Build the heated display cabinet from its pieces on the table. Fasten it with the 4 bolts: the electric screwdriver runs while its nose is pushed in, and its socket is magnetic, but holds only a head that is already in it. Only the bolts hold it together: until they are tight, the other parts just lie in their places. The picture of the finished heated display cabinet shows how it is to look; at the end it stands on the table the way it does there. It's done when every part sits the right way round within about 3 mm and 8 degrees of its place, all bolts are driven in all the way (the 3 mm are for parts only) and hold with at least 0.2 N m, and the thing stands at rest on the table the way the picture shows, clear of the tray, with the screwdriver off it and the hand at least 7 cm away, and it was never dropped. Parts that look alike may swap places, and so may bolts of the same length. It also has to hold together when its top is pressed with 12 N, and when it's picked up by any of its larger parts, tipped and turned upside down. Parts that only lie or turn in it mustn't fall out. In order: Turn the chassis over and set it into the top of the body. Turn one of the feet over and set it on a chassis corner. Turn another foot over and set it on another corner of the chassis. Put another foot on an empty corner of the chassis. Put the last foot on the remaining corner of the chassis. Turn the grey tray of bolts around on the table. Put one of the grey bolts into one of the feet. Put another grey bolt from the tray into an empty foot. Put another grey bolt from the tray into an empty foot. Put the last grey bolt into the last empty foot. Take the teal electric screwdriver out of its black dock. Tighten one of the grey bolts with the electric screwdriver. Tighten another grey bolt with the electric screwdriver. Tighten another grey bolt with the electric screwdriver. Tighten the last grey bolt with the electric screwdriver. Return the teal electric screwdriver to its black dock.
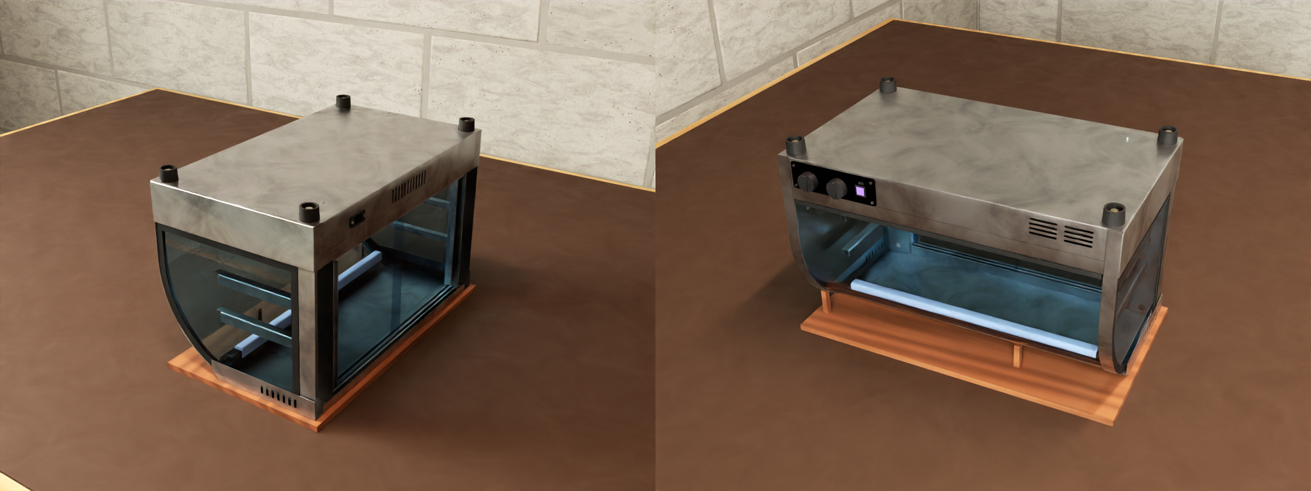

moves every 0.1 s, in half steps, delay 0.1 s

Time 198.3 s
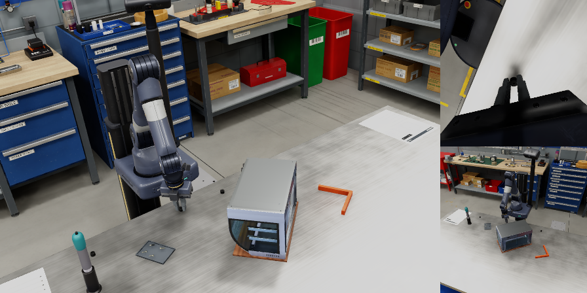C530 R441771602503598517598500480016e424636627

R499498498537500493500
R499498498537500493500
R499498498537500493500
R499498498537500493500
R497498497536500495500
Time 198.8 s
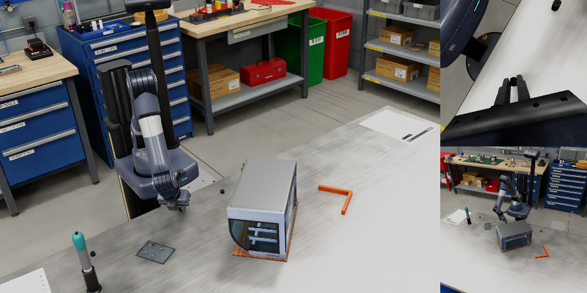C530 R440770602510586549598500480016e423644613

R499500498534500494500
R499500498535500492500
R499500498537500493500
R499498498537500493500
R499500498533500494500
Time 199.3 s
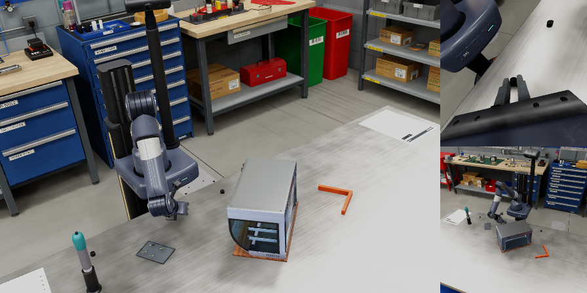C530 R440770601515564575598500480016e422657598

R499502498531500493500
R498504500522500495500
R500506500513500497500
R500504502507500498500
hold
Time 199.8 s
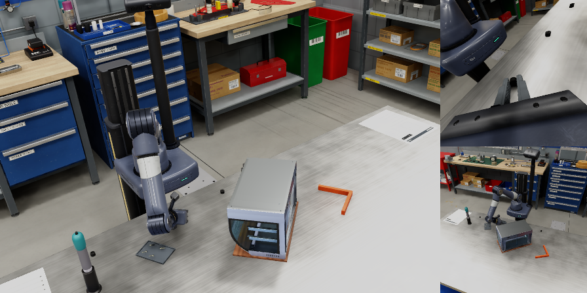C530 R440771600518546587598500480016e421669589

hold
hold
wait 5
R500498500500500500514
hold
R500500502
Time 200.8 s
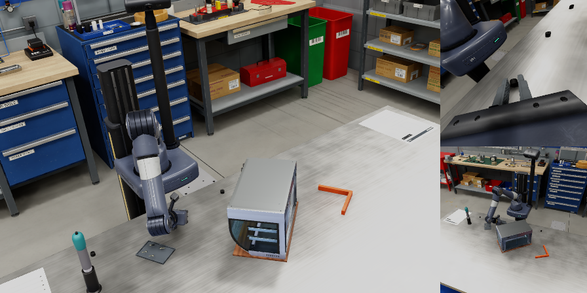C530 R440771600518546587598500480025e421670588

hold
hold
R500496502495500503500
R500494502487500503503
R499492504476500504500
R499490504470500505500
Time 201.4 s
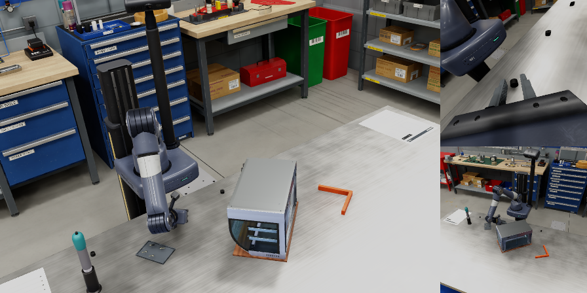C530 R440770600517552584598500480033e422665592

R501490504466500506500
R501492504465500508500
R499492504463500507500
R499494504463500507500
R499494504463500507500
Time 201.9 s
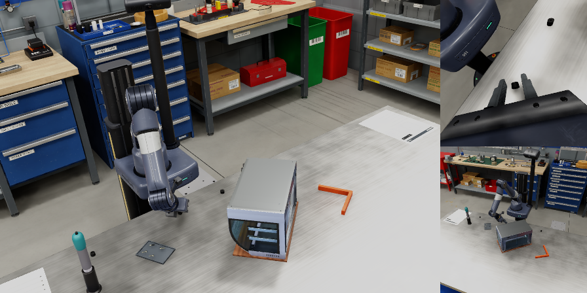C530 R440769601513574566598500480033e422652603

R499496504465500508500
R499496504466500506500
R499496504466500506500
R500496502465500508500
R502496500463500507500
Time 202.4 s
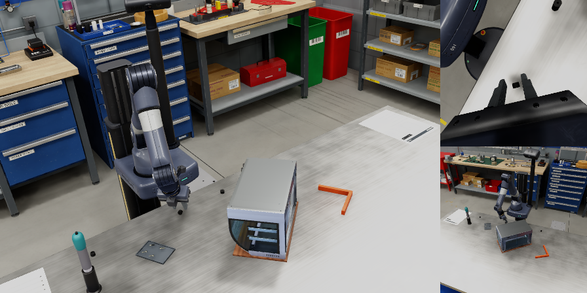C530 R440768602508592538598500480033e422640619

R500496500463500507500
R498498500465500508500
R497498497465500508500
R497496495466500506500
R499496496463500507500
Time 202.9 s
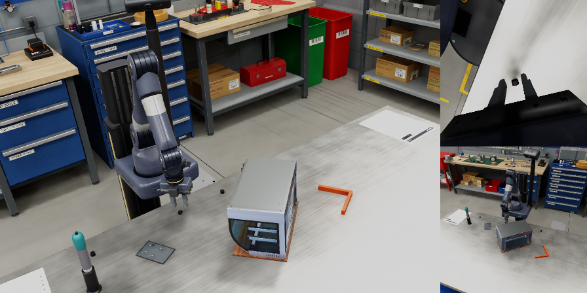C530 R440767601501600505598500480033e422633633

R499496496465500508500
R499496496470500505500
R499498496477500502500
R499500498487500501500
R498500500496500501500
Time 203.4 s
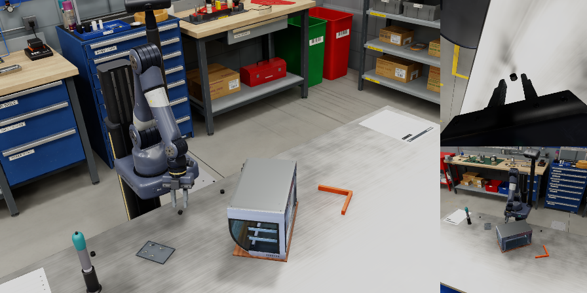C530 R440766600496597476598500480033e424631640

hold
hold
hold
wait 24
R500504500500500500503
R500514500
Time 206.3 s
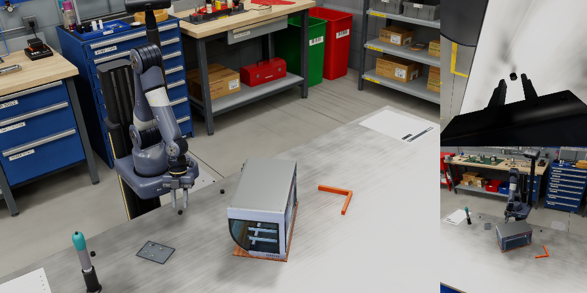C530 R440766600495597475598500480033e424631640

R500524500500500500497
R498526500
R498520501500500500497
R500510502
hold
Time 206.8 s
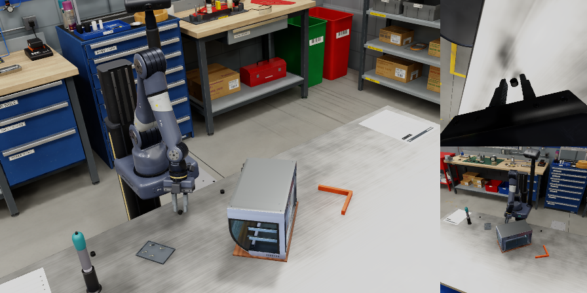C530 R440772600495597475598500480029e429634635

hold
R498500500500500500497
hold
R500500500500500500497
hold
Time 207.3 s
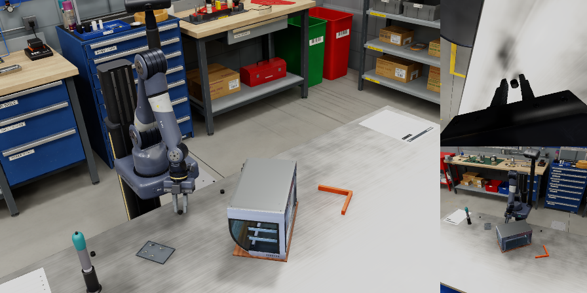C530 R440772600495597475598500480026e429634634

R498498500500500500497
hold
R498500501500500500497
R500500502
R500500500500500500497
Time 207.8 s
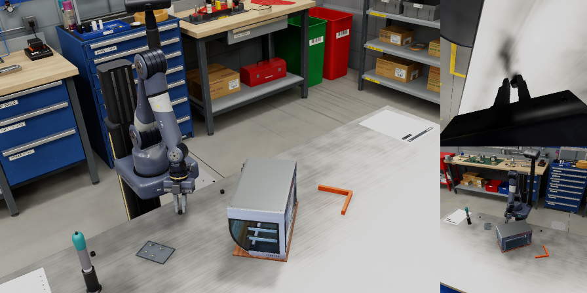C530 R440772600495597475598500480017e429634634

hold
hold
hold
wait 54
R498490500
R500478500
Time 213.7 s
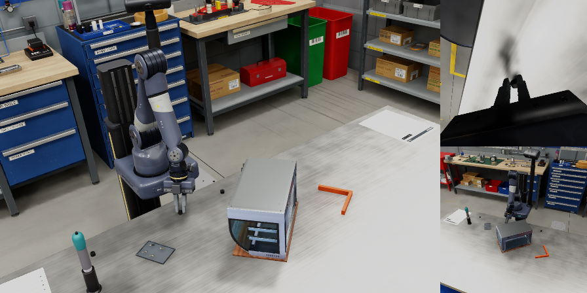C530 R440772600495597475598500480016e429634634

R506468493503504497500
R512464485510506492500
R523462473518510486500
R536458464524514479500
R546454456531516477500
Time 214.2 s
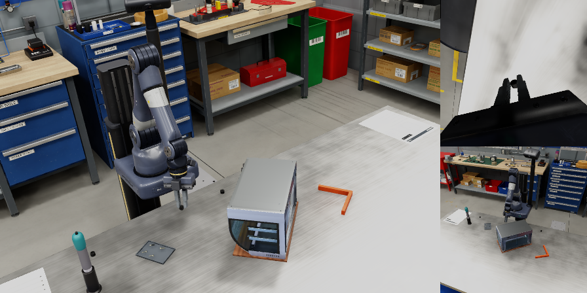C530 R444763596501599484596495474016e423631640

R552446449534518472500
R555440446537520470500
R555438446537520470500
R555440446537520470500
R553440445537520470500
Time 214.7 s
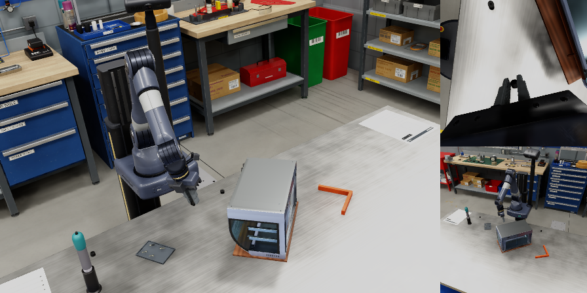C530 R458748582526596513587482454016e420633633

R553438445536520472500
R554436444536520472500
R554438444537522470500
R552438443537522470500
R552436441536520472500
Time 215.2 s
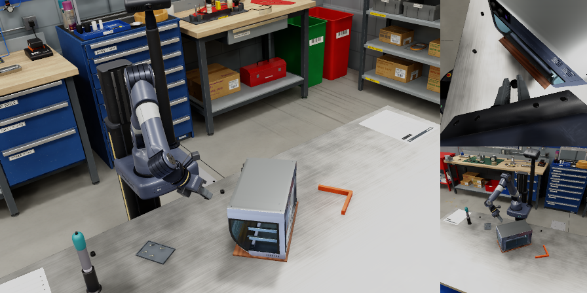C530 R473730566555576534570480432016e420641617

R553434439538520473500
R552442441536522472500
R549454445536522472500
R547468446534520474500
R547484446533518475500
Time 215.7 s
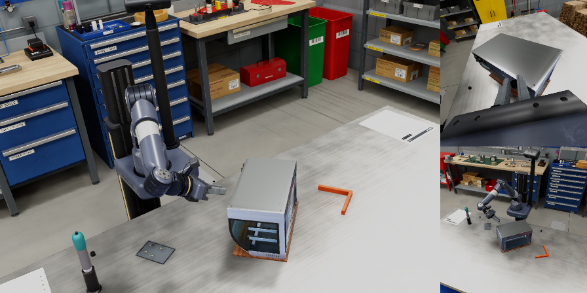C530 R486715550578546542552489415016e422653602

R541496453531516477500
R532504465523514481500
R518508478516512487500
R506514491510506494500
R498520500505504497500
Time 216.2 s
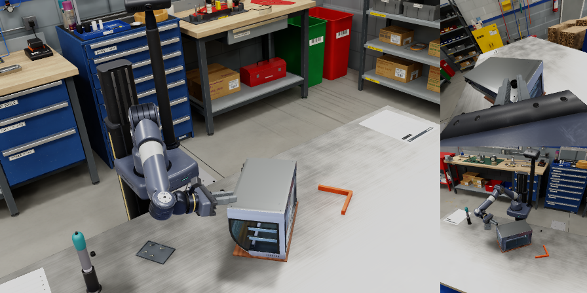C530 R494715539589523539540500409016e424667591

R494520507
R494514507
hold
hold
hold
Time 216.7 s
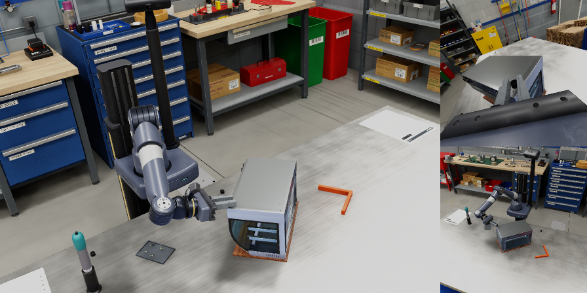C530 R494718540590522539539500408016e424667591

R499498504
hold
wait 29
R495504505
R487510509
R487514509
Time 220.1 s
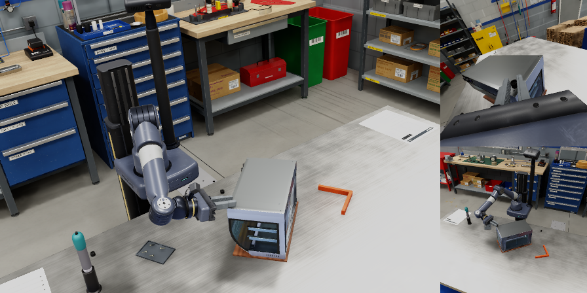C530 R493719541590522539539500408016e423667591

R492514506
R497510503
hold
hold
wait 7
R498504501500498502512
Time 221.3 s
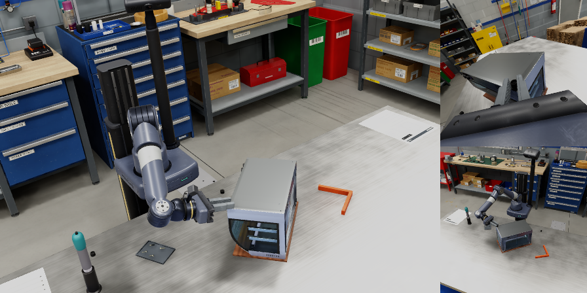C530 R492721542590521538539500408016e423667591

hold
R500498502500500500500
hold
hold
hold
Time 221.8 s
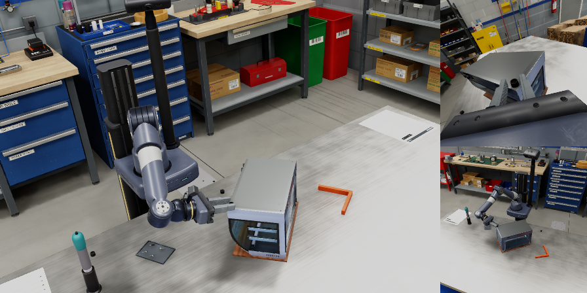C530 R492722542590522539540500408028e423667590

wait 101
R500494502
R500484502
R498474508498498501500
R496468522492496506500
R496470538485492511500
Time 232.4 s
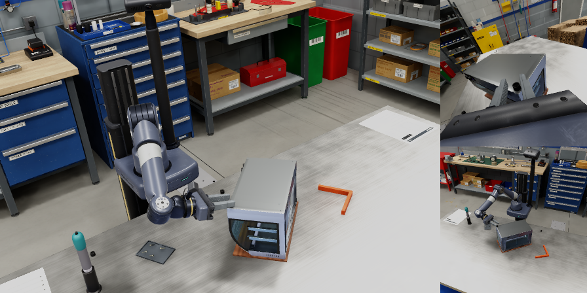C530 R492718543589523539541500409028e423666592

R494476554478486515500
R493484566472482520505
R490492578467480523500
R488500588464478526500
R486508595462476527500
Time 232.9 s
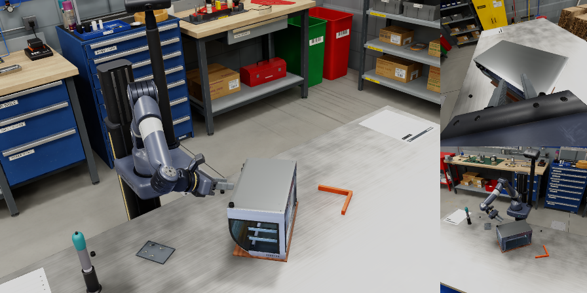C530 R490714559577547543554486417033e423651605

R484516595462474529500
R483526591462476529500
R484538585464476528500
R486548577467478525500
R487556573467480523500
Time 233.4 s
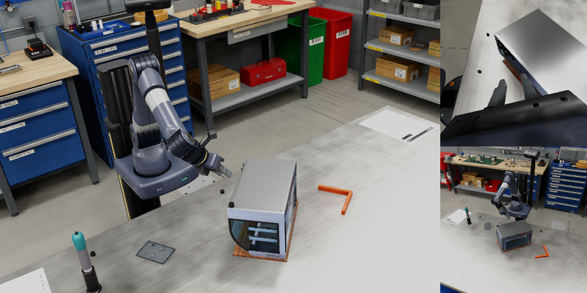C530 R487722584551578535576478438033e424636628

R486560573469480523500
R486560573469480523500
R486560571469480523500
R487560569469482523500
R487558567469482523500
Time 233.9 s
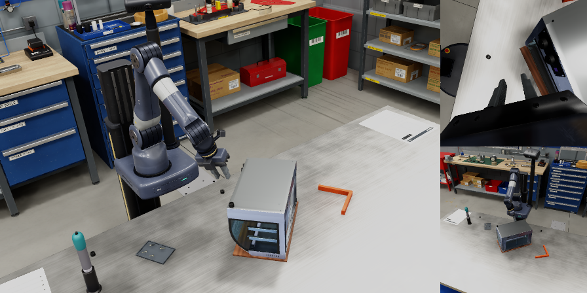C530 R484739603527595517590481460033e424631642

R487558567467480523500
R487558567468480521500
R487554565470482521500
R488550563472482522500
R490548553477484517500
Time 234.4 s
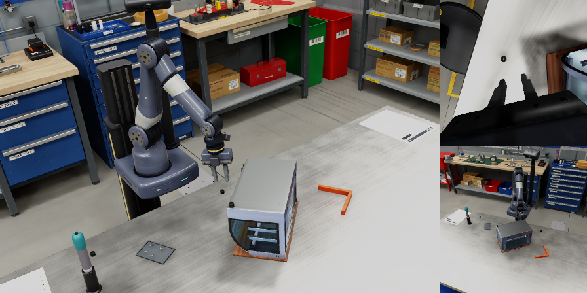C530 R481756623504599488598494483033e432630652

R494548538482490512500
R496544522490494508500
R497534512
R497520503
R498510500500500500500
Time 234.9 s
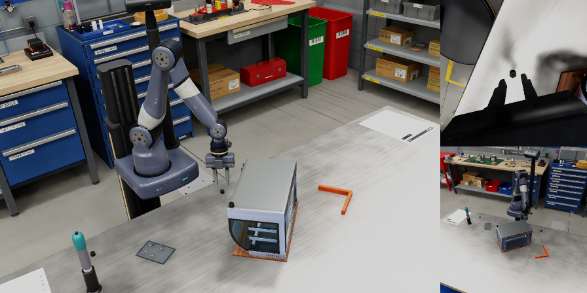C530 R480765629498598480599499489033e442634654

hold
hold
R498498500
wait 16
R498502500
R498508500
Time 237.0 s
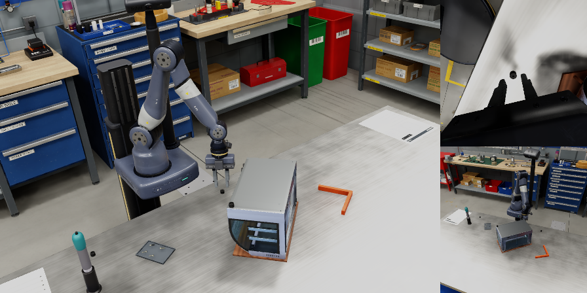C530 R480766629498598479599500489033e443634653

R498516500500500500503
R500522502
R500522502500500500497
R498518501
R498510500500500500497
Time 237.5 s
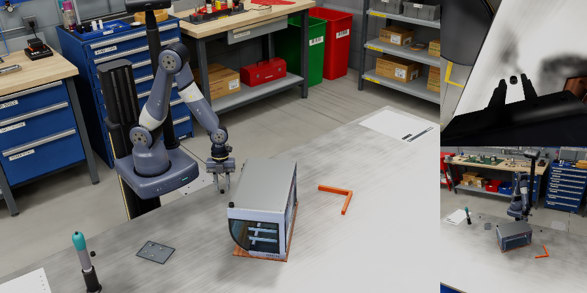C530 R480771629498598479599500489032e447637652

hold
hold
R498500500500500500497
hold
R498498500500500500497
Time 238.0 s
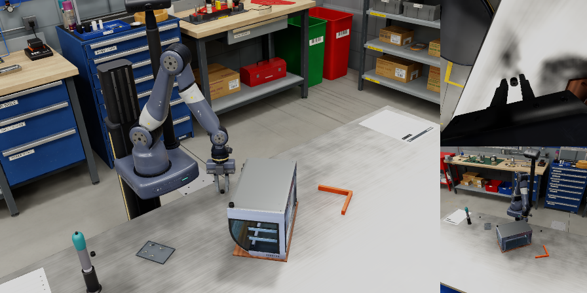C530 R480772629498598479599500489027e449637651

hold
R500500500500500500497
R500500500
R498498500500500498497
R498498500
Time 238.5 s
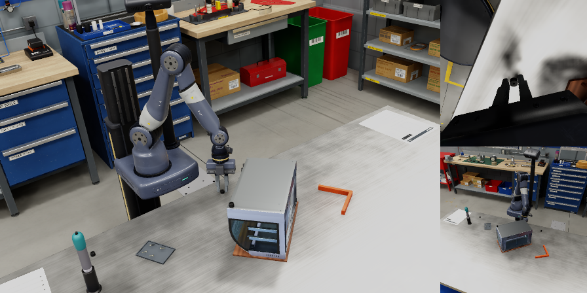C530 R480772629498598479599500489018e449638651

R498500500500500500497
hold
hold
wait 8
R498498500502500499500
R498496500509500498500
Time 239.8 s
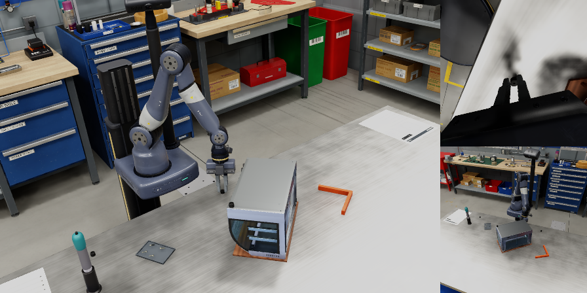C530 R480772629498598479599500489017e449637651

R499494498519500499500
R499494498527500499500
R499494498532500498500
R499494498534500496500
R499496498536500495500
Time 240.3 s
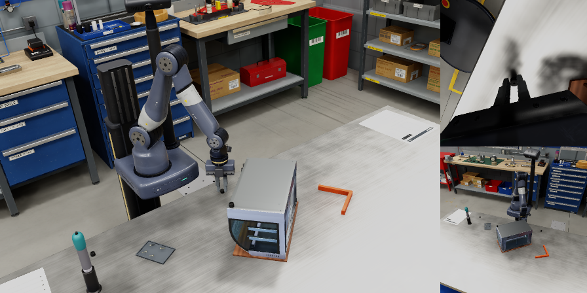C530 R480771629499600498599500489017e446637646

R498496500538500495500
R499496498538500495500
R499496498536500497500
R499496498536500497500
R498498500536500495500
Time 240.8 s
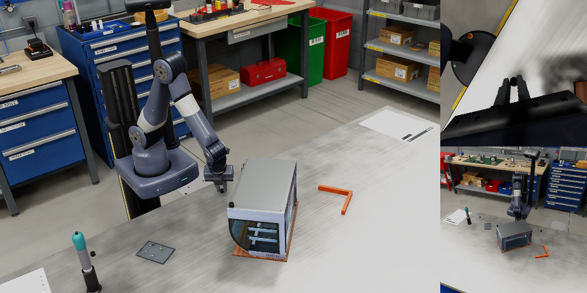C530 R480770628504595532599500488017e445640634

R499498498536500495500
R499496498536500495500
R499498498536500497500
R499500498538500497500
R499500498538500497500
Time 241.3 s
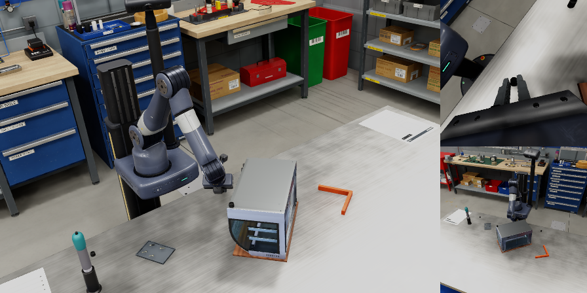C530 R480769628507578562599500488017e448649621

R499498496536500495500
R499498498534500496500
R497500497532500498500
R498504500528500497500
R498506500519500497500
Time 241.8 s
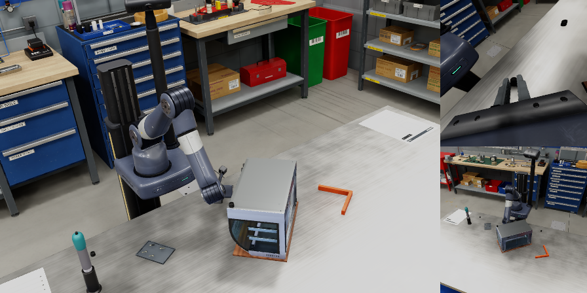C530 R480769627509554584599500489017e451662607

R498504500511500499500
hold
hold
hold
hold
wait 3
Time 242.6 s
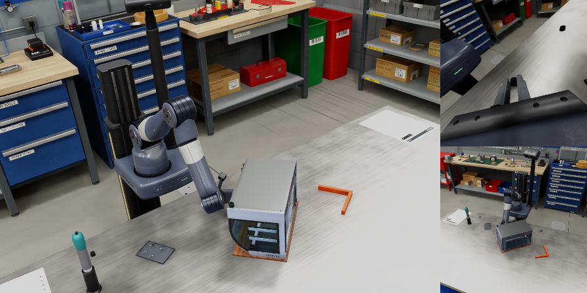C530 R480770626510545589599500488017e452668603

hold
hold
R500500502500500500513
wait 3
R498498501498500500500
R498496501492500500500
